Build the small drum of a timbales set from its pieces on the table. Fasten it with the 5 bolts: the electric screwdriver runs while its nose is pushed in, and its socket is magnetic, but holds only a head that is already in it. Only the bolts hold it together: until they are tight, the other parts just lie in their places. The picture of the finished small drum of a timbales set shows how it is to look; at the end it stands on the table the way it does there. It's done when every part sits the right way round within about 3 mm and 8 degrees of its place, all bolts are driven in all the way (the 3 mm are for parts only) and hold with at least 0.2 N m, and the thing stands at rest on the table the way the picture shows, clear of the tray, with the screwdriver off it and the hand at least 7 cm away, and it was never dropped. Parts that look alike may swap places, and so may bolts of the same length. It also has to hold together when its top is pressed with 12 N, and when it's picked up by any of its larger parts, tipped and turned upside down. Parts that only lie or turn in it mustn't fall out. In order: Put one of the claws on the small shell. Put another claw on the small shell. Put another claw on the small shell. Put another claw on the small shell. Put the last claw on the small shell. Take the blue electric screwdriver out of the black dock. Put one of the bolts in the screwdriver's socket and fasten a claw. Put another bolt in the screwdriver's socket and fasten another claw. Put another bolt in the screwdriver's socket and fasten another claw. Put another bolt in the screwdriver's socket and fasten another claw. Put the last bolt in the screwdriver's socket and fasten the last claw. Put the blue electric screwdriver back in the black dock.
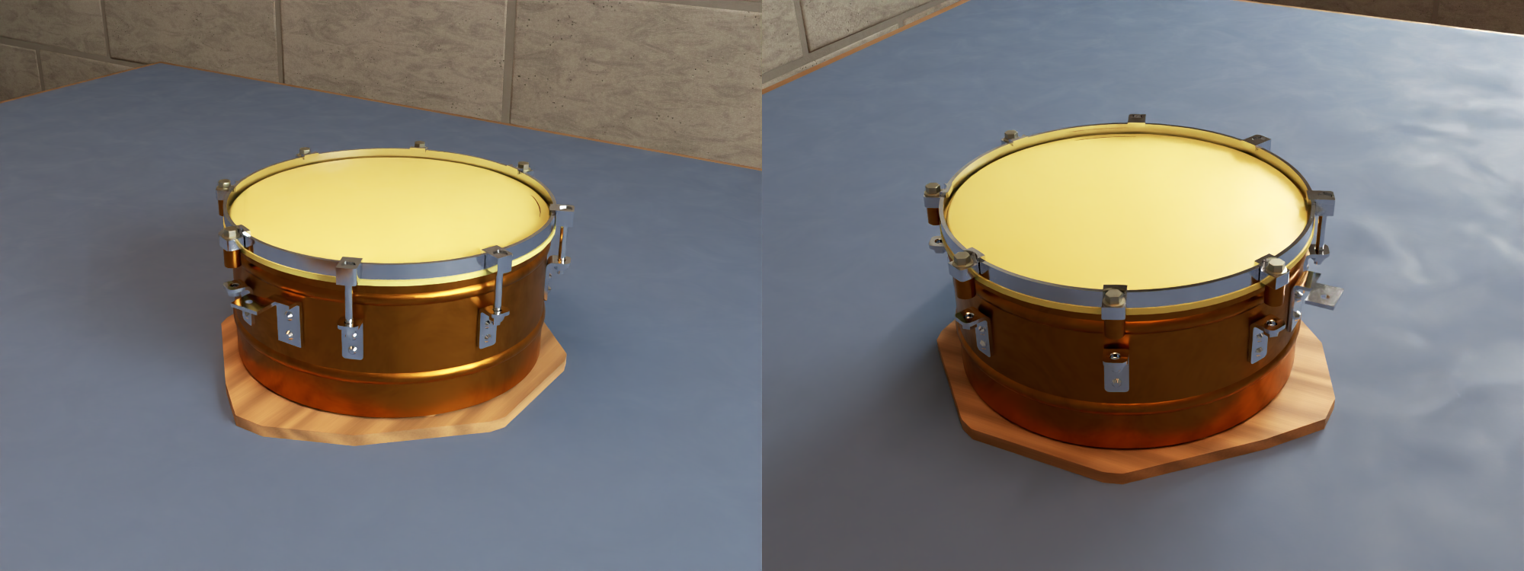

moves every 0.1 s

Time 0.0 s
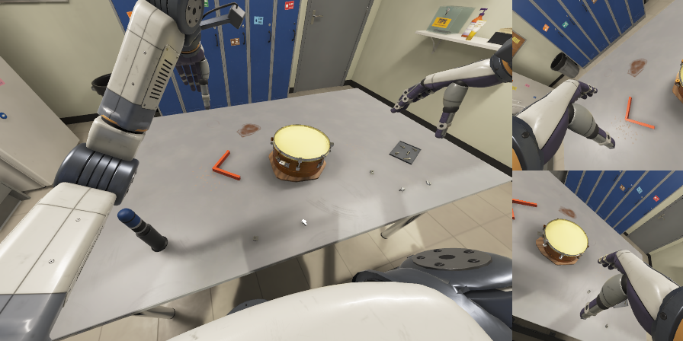C548 R598556348500600500470500595096t515488623i521606624m504606625r487607622l472604602e607489246 L464553373500600500530500405096t515512623i521394624m504394625r487393622l472396602e429561307 E483548

hold
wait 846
Ri498500500m500487500r500495501
Ri496500500m500461491r500472499l501485506
Ri495500500m501444468r501440477l505454502
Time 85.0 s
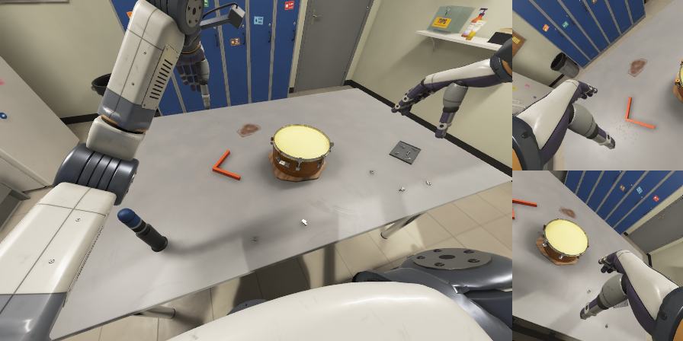C548 R598556348500600500470500595088t515488623i518605624m504576620r486585622l473594607e607489246 L464553373500600500530500405096t515512623i521394624m504394625r487393622l472396602e429561307 E483548

Rm502456454r502443452l507438477
Ri498500500m502480462r506470449l506455454
Rm501495481r502494471l504484459
Rr500500490
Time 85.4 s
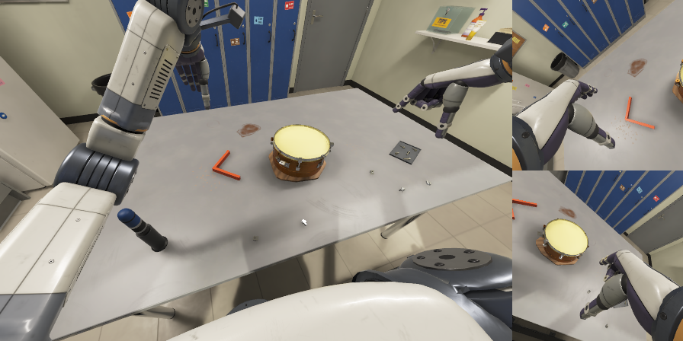C548 R598556348500600500470500595072t515488623i515605624m506544576r491540569l478538563e607489246 L464553373500600500530500405096t515512623i521394624m504394625r487393622l472396602e429561307 E483548

Rr500500497l501500495
Rm500500499l501501498
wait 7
Rt500502501i500498501
R501497500501500501500t500512502i500489502
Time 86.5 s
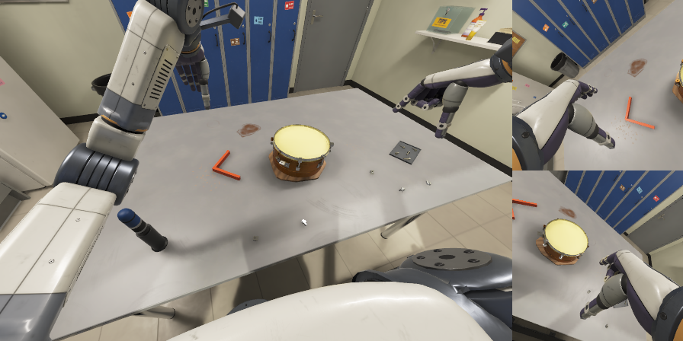C548 R598556348500600500470500595070t515489623i515604624m506543574r490540566l479539560e607489246 L464553373500600500530500405096t515512623i521394624m504394625r487393622l472396602e429561307 E483548

R501493500502501502500t500512501i500488501
R503496501508504507500t500512501i500490500
R506503502515507513500t500507500i500495497
R509513503519511517500i500491488
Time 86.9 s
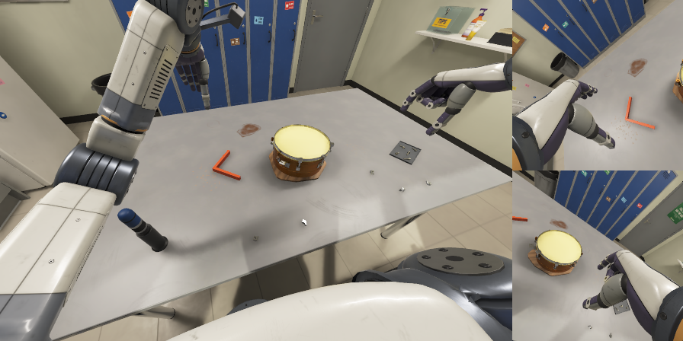C548 R599556349487598516479482596047t515504626i515589624m506543574r490540566l479539560e612494241 L464553374500600500530500405096t515512623i521394624m504394625r487393622l472396602e429561307 E483548

R510520504522515520500t500501497i501488482
R509525505522518520500t500505493i501490486
R508527506521520520500t501511485i501491493
R509530507518523519500t501510484i501490499
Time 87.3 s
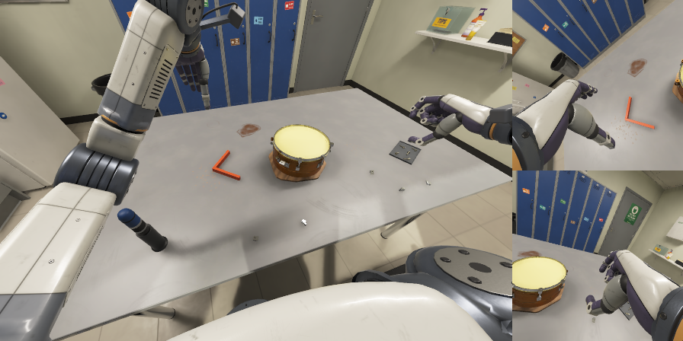C548 R602566353469580551515451586030t516513614i517574608m506543574r490540566l479539560e622513231 L464553374500600500530500405096t515512623i521394624m504394625r487393622l472396602e429561307 E483548

R510533507515526518500t500510489i500495500e521546499
R509535509511529517500t500509495i500496500
R509536510506530517500t500506499
R509537511502531516500t500504499i501491497m500500498r500500498l500500498
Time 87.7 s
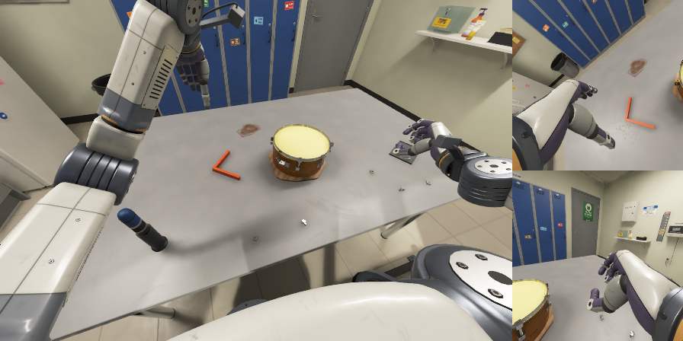C548 R606580358477564573560450563018t516523607i517568608m506543574r490540566l479539560e631530235 L464553374500600500530500405096t515512623i521394624m504394625r487393622l472396602e429560307 E483548

R509538513498531515500t501510497i503485494m500500497r500500497l500500497
R510540514492531514500t502517494i504483491m500500497r500500497
R511541515487531514500t500497501i498507503m500500499r499500500l501500500
R510540516482528512500t500494503i497513506m500500503r500500502l500500502
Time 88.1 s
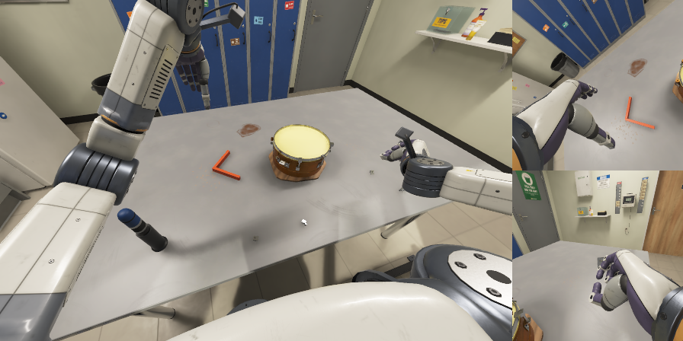C548 R611597363495570571590472533007t517530605i520560605m506543571r490540564l479539558e636540257 L464553373500600500530500405096t515512623i521394624m504394625r487393622l472396602e429560307 E483548

R510540517477526511500r500500502
R511539518473523509500
R512540520471520508500r500500501
R511540520469516507500
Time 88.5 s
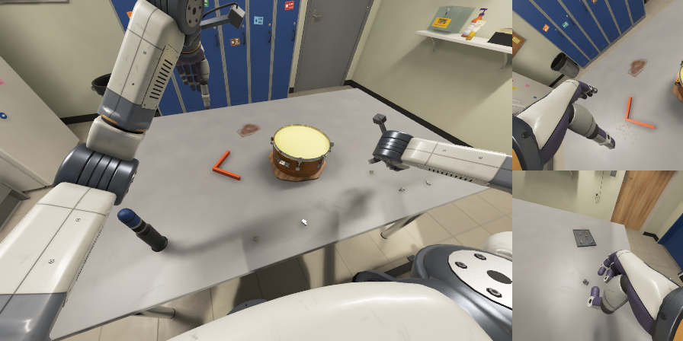C548 R616615370503592538599493509014t517526607i517567608m506543574r490540566l479539559e634551279 L464553373500600500530500405096t515512623i521394624m504394625r487393622l472396602e429560307 E483548

R511540519468513505500
R509540516472509503500
R506540512479505502500
R504535508488503501500
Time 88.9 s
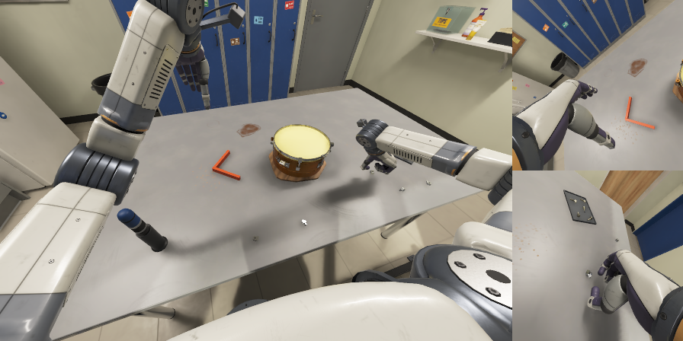C548 R619633374500600502600500499014t517526607i517567608m506543574r490540566l479539559e626562298 L464553373500600500530500405096t515512623i521394624m504394625r487393622l472396602e429560307 E483548

R502527505495501500500
R501515504
R501505507
R501500508
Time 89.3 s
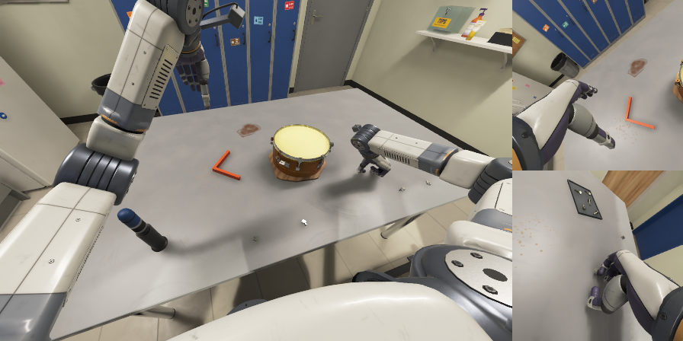C548 R620638377500600499600500498014t517526607i517567608m506543574r490540566l479539559e622565303 L464553374500600500530500405096t515512623i521394624m504394625r487393622l472396602e429560307 E483548

R500498507
R501496505
R502495504
R505496503
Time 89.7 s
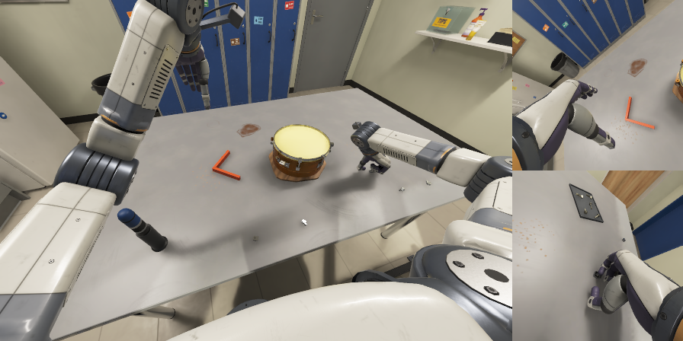C548 R620637379500600500600500499014t517526607i517567608m506543574r490540566l479539559e622566304 L464553374500600500530500405096t515512623i521394624m504394625r487393622l472396602e429561307 E483548

R507498503
R510499503
R511499503
R509500501
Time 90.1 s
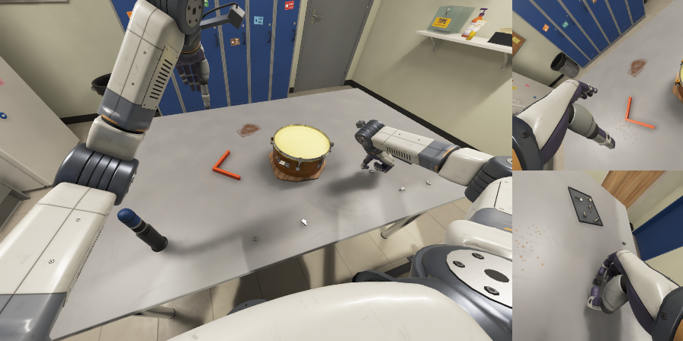C548 R624636380500600500600500498014t517526607i517567608m506543574r490540566l479539559e622566304 L464553373500600500530500405096t515512623i521394624m504394625r487393622l472396602e429560307 E483548

hold
hold
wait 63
R500503499
R501506498
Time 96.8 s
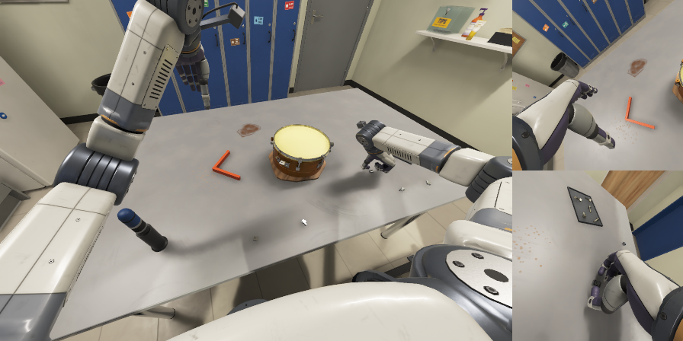C548 R625637380500600500600500499014t517526607i517567608m506543574r490540566l479539559e622566304 L464553374500600500530500405096t515512623i521394624m504394625r487393622l472396602e429561307 E483548

R501507499
R500507500
R500505500
hold
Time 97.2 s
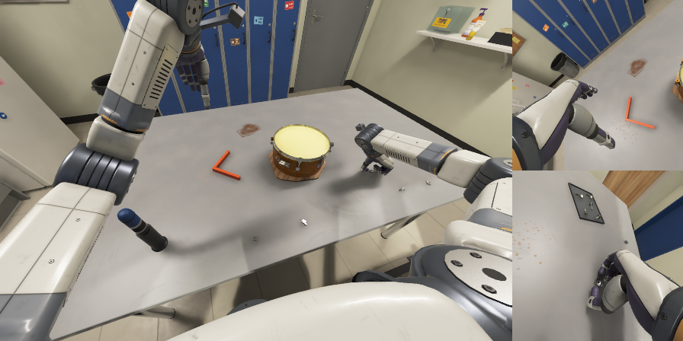C548 R625640380500600500600500499014t517526607i517567608m506543574r490540566l479539559e622566304 L464553373500600500530500405096t515512623i521394624m504394625r487393622l472396602e429560307 E483548

hold
Rt500505500i500495500
hold
Ri500495500
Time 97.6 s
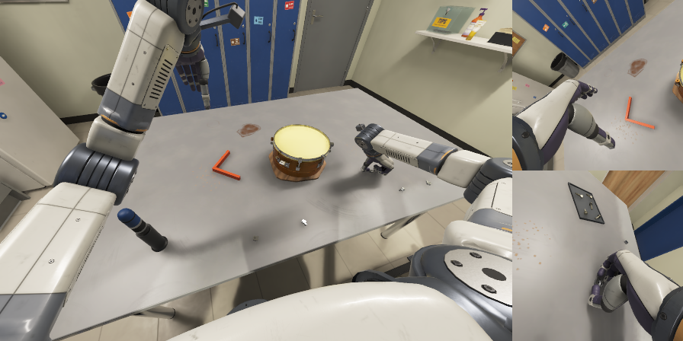C548 R625640380500600500600500499008t517530607i518563608m506543574r490540566l479539559e622566304 L464553374500600500530500405096t515512623i521394624m504394625r487393622l472396602e429561307 E483548

Rt500502500i501495500
Rt500502500i501495500
Rt500502500i500495500
Rt500503500i500495500
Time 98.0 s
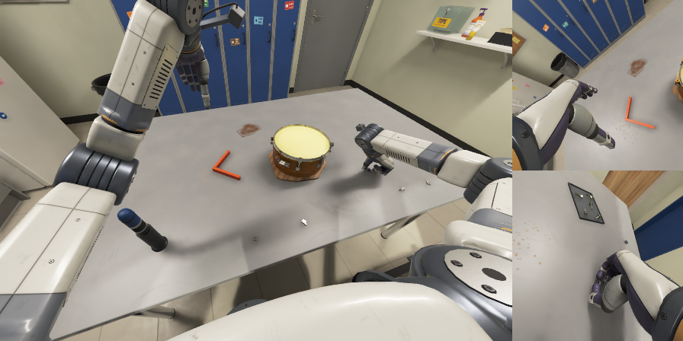C548 R625639380500600500600500499003t517533607i518557608m506543574r490540566l479539559e622566304 L464553374500600500530500405096t515512623i521394624m504394625r487393622l472396602e429561307 E483548

Rt500503500i500495500
Rt500499499i500499499
Rt501501498i501497497m500500498r500500498l500500499
Rm500500497r500500497l500500498
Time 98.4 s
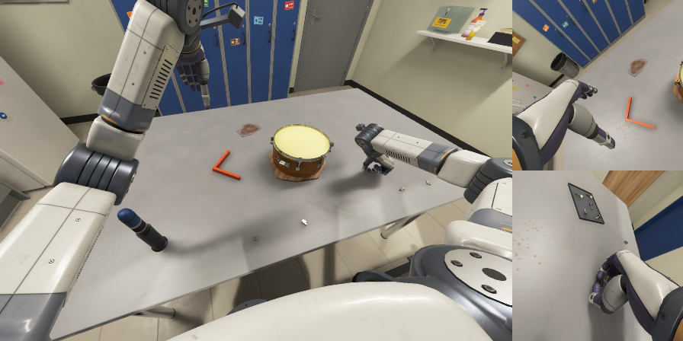C548 R625639380500600500600500499002t518533606i519556608m506543573r490540565l479539559e622566304 L464553374500600500530500405096t515512623i521394624m504394625r487393622l472396602e429560307 E483548

Rt500503499i500497499m500500497l500500497
Rm500500497r500500497
Rm500500497l501501498
R500501500r500501498
hold
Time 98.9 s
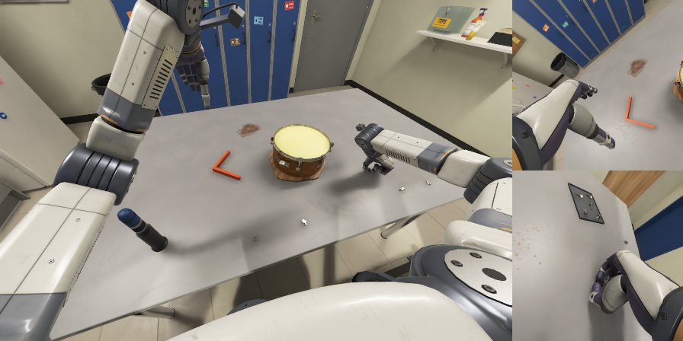C548 R625639380500600500600500499001t517534606i518557609m506543569r491541561l479540555e622566304 L464553374500600500530500405096t515512623i521394624m504394625r487393622l472396602e429561307 E483548

hold
hold
Ri501496498
hold
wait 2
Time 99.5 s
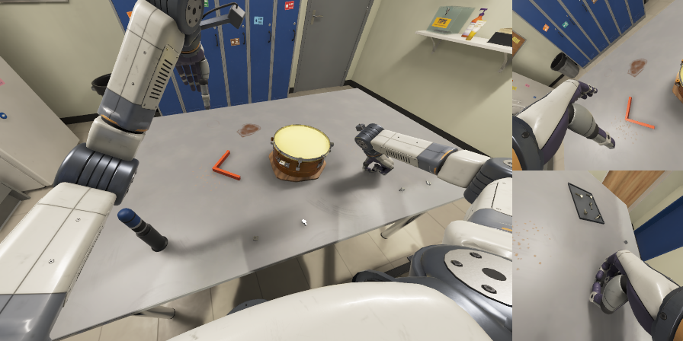C548 R625639380500600500600500499001t517534606i519557609m506543569r491541561l479541555e622566304 L464553374500600500530500405096t515512623i521394624m504394625r487393622l472396602e429561307 E483548

hold
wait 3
R500498500
R500493500t500501499
R500484500
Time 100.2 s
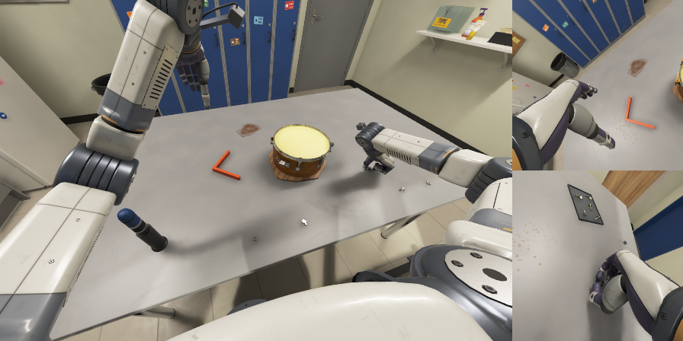C548 R625637380500600500600500499001t517534607i519556608m506543569r491541561l479541555e622566304 L464553373500600500530500405096t515512623i521394624m504394625r487393622l472396602e429560307 E483548

R499471500
R497461501500499500500
R493454503
R488454506500498500500e500488502
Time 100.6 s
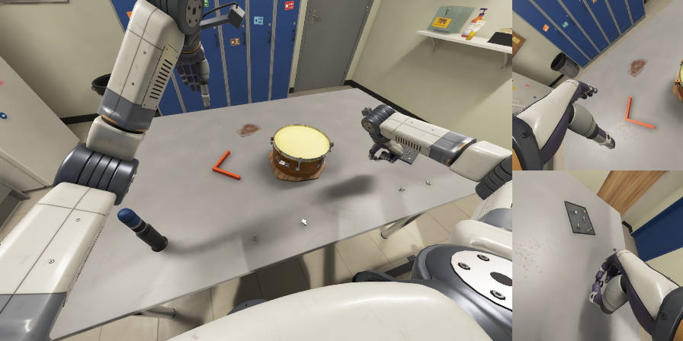C548 R623620381500600500600500500001t518533607i519556608m506543569r491541561l479541555e624562302 L464553374500600500530500405096t515512623i521394624m504394625r487393622l472396602e429561307 E483548

R479458510500495500500
R471465514500494500500
R464474516500493500500
R459481519500492500500
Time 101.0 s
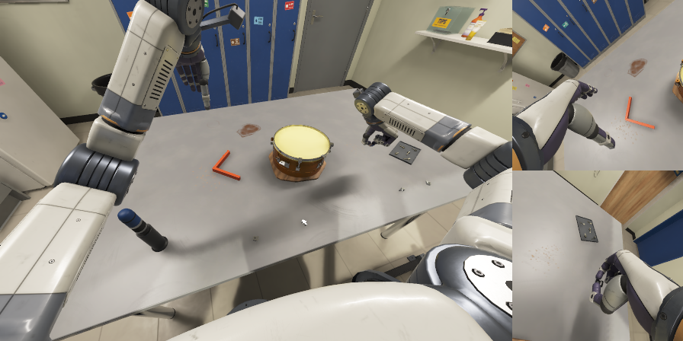C548 R610606387500600500600500509001t518533607i519556608m506543568r491541561l479541555e620560307 L464553374500600500530500405096t515512623i521394624m504394625r487393622l472396602e429561307 E483548

R457485521500491500500
R456487522500491500500
R455491521500492500500
R455494521500492500500
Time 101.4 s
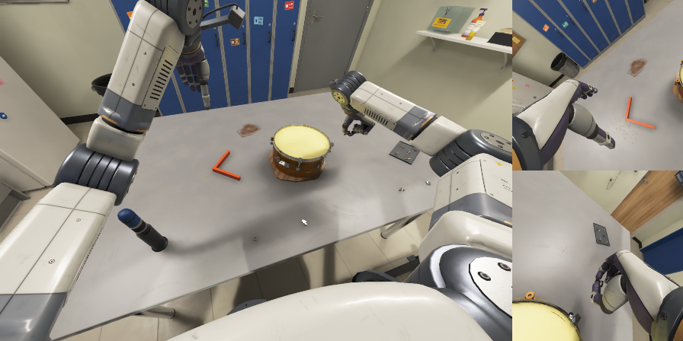C548 R591602396500600500598500522001t518533607i519556608m506543568r491541561l479541555e611561318 L464553374500600500530500405096t515512623i521394624m504394625r487393622l472396602e429561307 E483548

R454496522500492500500e471499525
R453497522500492500500
R453498522500492500500
R453499522500492500500
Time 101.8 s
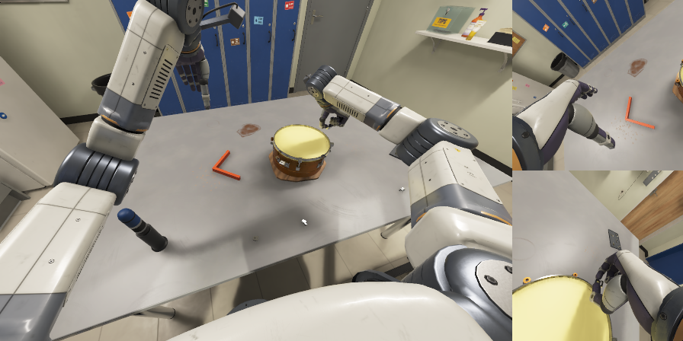C548 R571600405500600500594500533001t518533607i519556608m506543568r491541561l479541555e597561329 L464553374500600500530500405096t515512623i521394624m504394625r487393622l472396602e429560307 E483548

R454499522501492500500
R454500521501492500500
R455501521500492500500e463496516
R455502520500492500500
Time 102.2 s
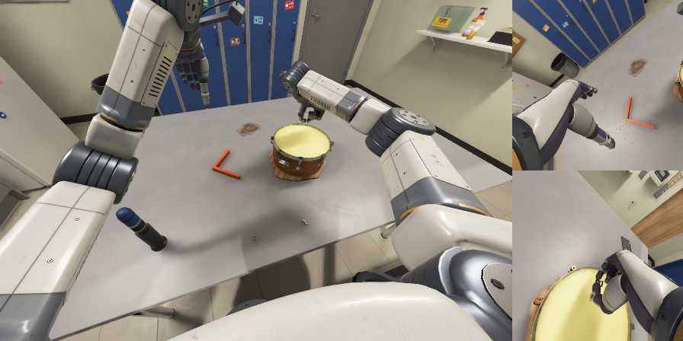C548 R551598415501600500590500544001t518533607i519556608m506543568r491541561l479541555e581558337 L464551374500600500530500405096t515512623i521394624m504394625r487393622l472396602e429559307 E483548

R455502521501492500500
R456505520501492500500
R461509517500494500500
R471512514500496500500
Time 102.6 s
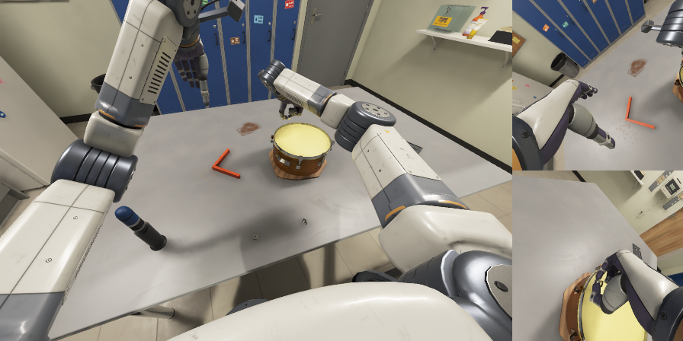C548 R533601422501600500585500553001t518533607i519556608m506543568r491541561l479541555e562558341 L464550374500600500530500405096t515512623i521394624m504394625r487393622l472396602e429558307 E483548

R483514509
R493513505501499501500
R498509502
R499506500
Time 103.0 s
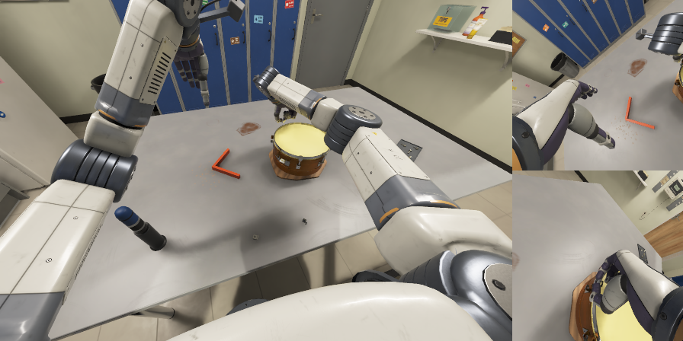C548 R530605424500600500584500554001t518533607i519556608m506543568r491541561l479541555e556560342 L464551374500600500530500405096t515512623i521394624m504394625r487393622l472396602e429559307 E483548

R499504499e500498499
hold
hold
R501502499
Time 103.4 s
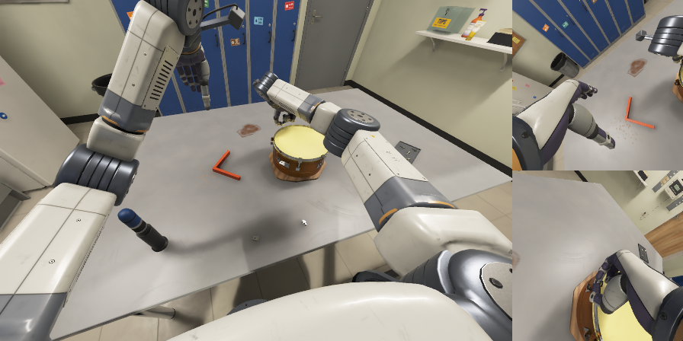C548 R530609424500600500584500554001t518533607i519556608m506543568r491541561l479541555e556562342 L464553374500600500530500405096t515512623i521394624m504394625r487393622l472396602e429561307 E483548

hold
hold
hold
hold
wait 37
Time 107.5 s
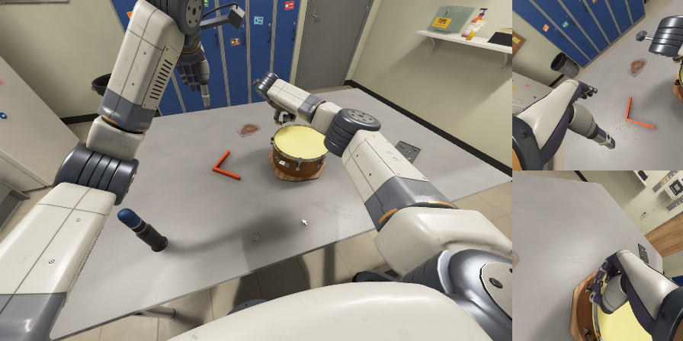C548 R530609424500600500584500554001t518533607i519556608m506543568r491541561l479541555e557562341 L464553374500600500530500405096t515512623i521394624m504394625r487393622l472396602e429561307 E483548

R501501499502501501500
R502502498506503504500
R503503498508504506500
R502503498509502506500
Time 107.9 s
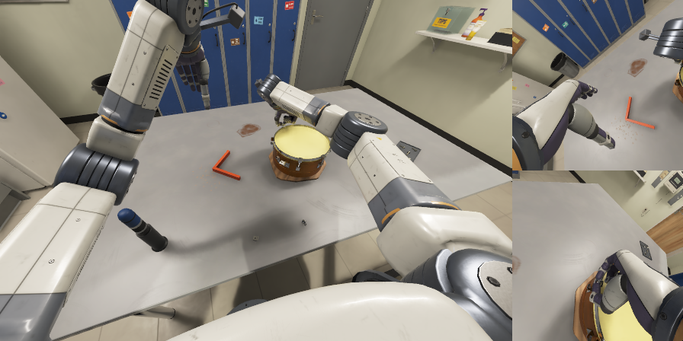C548 R531609424495600508586500551001t518533607i519556608m506543568r491541561l479541555e562564341 L464553374500600500530500405096t515512623i521394624m504394625r487393622l472396602e429561307 E483548

R501503498508500505500
R501502498506500504500
R501502498504500503500
hold
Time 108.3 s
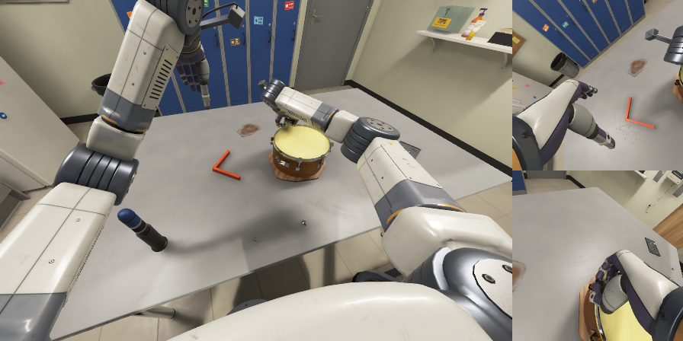C548 R531611423489598517586500551001t518533607i519556608m506543568r491541561l479541555e569567339 L464553374500600500530500405096t515512623i521394624m504394625r487393622l472396602e429561307 E483548

R501501500
R501502500
R501503500
R500503499
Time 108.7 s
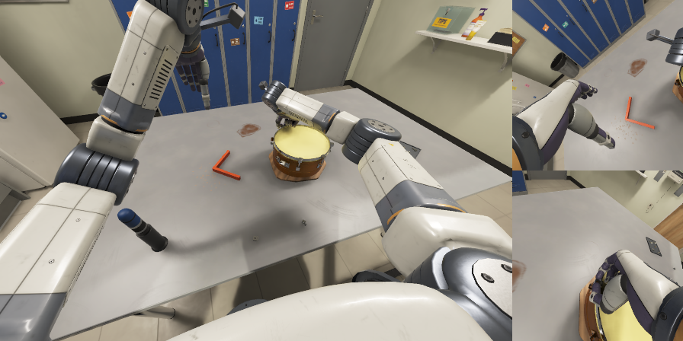C548 R531611423489598517586501551001t518533607i519556608m506543568r491541561l479541555e570567339 L464553373500600500530500405096t515512623i521394624m504394625r487393622l472396602e429561307 E483548

R500503499
R500502500
hold
hold
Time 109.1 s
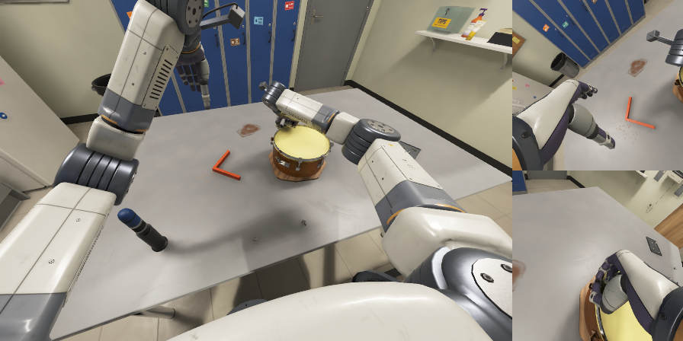C548 R531612423489598517586501551001t518533607i519556608m506543568r491541561l479541555e569567339 L464553374500600500530500405096t515512623i521394624m504394625r487393622l472396602e429561307 E483548

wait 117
Rt499501500i500498499
Rt500499500i500501500
R500501500t500497500i500503500
Rt500495500i499505500
Rt500494501i499508500m500500502r500500501l500499501
Rt500498500m500500504r500500502l500500502
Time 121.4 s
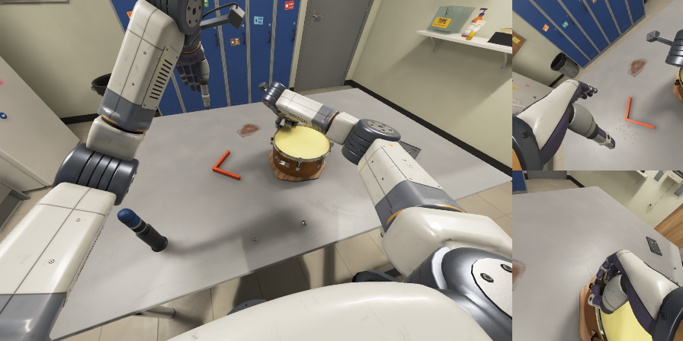C548 R531612423489598517586501551009t518528607i518562608m506543569r491541561l479540555e569567339 L464553373500600500530500405096t515512623i521394624m504394625r487393622l472396602e429561307 E483548

Rm500500504l500500502
Rm500500503r499500502l500500502
R500499500r499500502
R500497500i500501500m500500501r500500502
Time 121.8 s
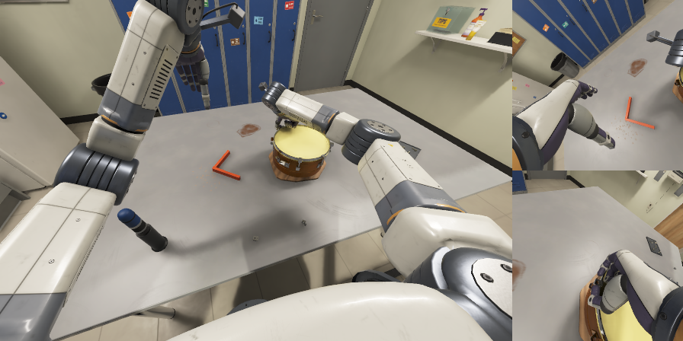C548 R531612423489598517586501551011t518528607i518565608m506543573r490541564l479540558e569567339 L464553373500600500530500405096t515512623i521394624m504394625r487393622l472396602e429561307 E483548

R500494499t499498500i499502500r500500502l500499501
R501490499
R509485495500498499500
R520482489499496499500
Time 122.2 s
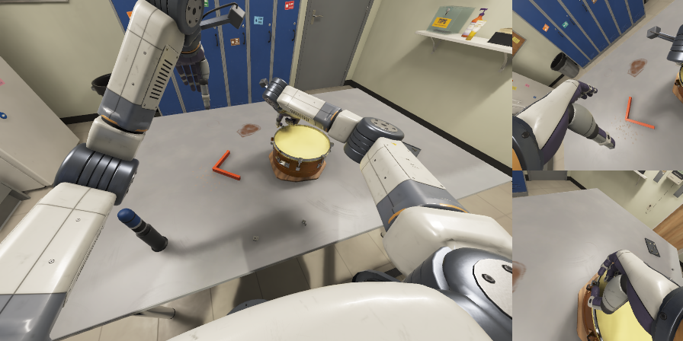C548 R532608422489598517585500552014t517526607i517567608m506543574r490541566l478539559e572566339 L464553373500600500530500405096t515512623i521394624m504394625r487393622l472396602e429561307 E483548

R532484483498494499500
R542489477498491498500e551494482
R546493474498490498500
R546495474498491498500
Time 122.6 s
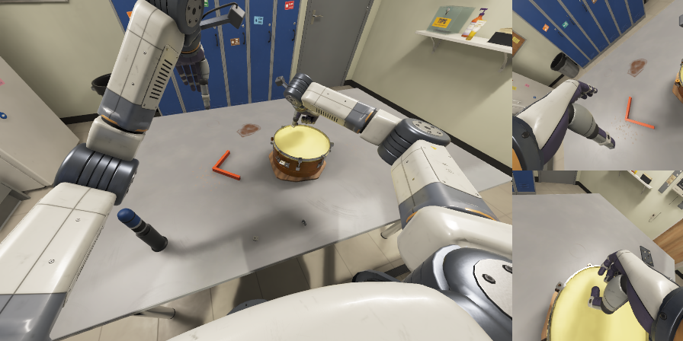C548 R549602413490599514579499562014t517526607i517567608m506543574r490541566l478539559e592564331 L464553373500600500530500405096t515512623i521394624m504394625r487393622l472396602e429561307 E483548

R544497474498491498500
R545498473498491498500
R546499473498491498500
R547500473498491498500
